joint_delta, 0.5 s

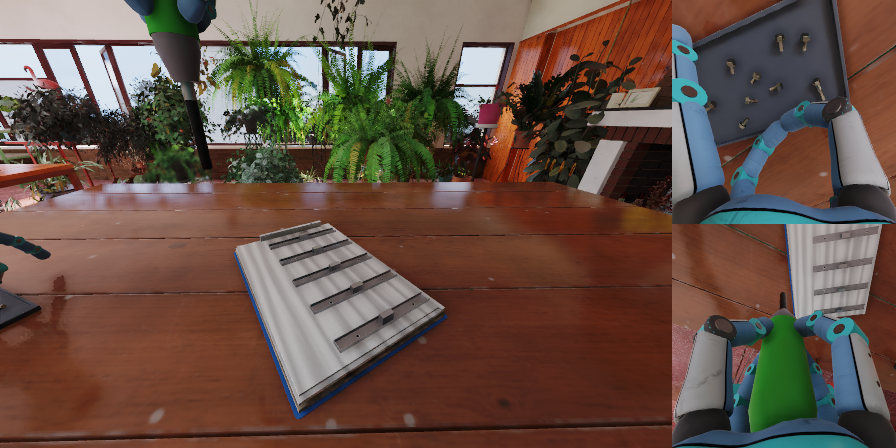R joints 113 31 -71 84 -68 98 34, 423 -11 320, 1 -1 -100, -70 -71 -1, 27, tips 0 -21 122, 20 0 122, 0 20 122, -21 0 122. L joints 93 45 -118 60 -58 59 93, 588 324 23, 0 1 -100, 33 94 1, 0, tips 0 5 111, 86 0 117, 0 -5 111, -85 0 116. Torso joints 377. Base. Head -24 25. Camera 162 -37 241, 83 -36 -42, -40 -92 0

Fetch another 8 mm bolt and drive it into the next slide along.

R500500501499501501499485t500529480i460506466m502458463r538507471 L507501503497503510498500t500493495i494500503m500511491r508500505 B500500500 E499500
